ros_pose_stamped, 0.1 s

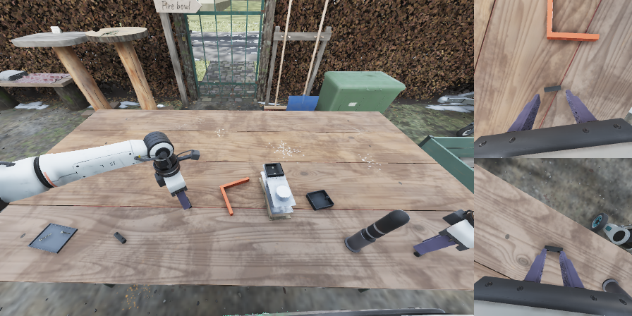R 270 -602 32, 0 0 -100, -29 96 0, 34. L 470 183 52, 0 0 -100, -87 -49 0, 66. Base. Head -3 46. Camera 150 -4 589, 69 -4 -72, -5 -100 0
right_pose: {position: {x: 0.2703, y: -0.6021, z: 0.0323}, orientation: {x: -0.146, y: 0.989, z: 0.000, w: 0.001}}
right_gripper: {position: 0.0340}
left_pose: {position: {x: 0.4704, y: 0.1830, z: 0.0518}, orientation: {x: -0.862, y: 0.506, z: 0.001, w: 0.001}}
left_gripper: {position: 0.0665}
base: {forward: 0.0000, left: 0.0000, turn_left: 0.000}
head: {pan: -0.051, tilt: 0.804}

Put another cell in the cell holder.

right_pose: {position: {x: 0.2703, y: -0.6021, z: 0.0303}, orientation: {x: -0.145, y: 0.989, z: 0.000, w: 0.001}}
head: {pan: -0.048, tilt: 0.805}
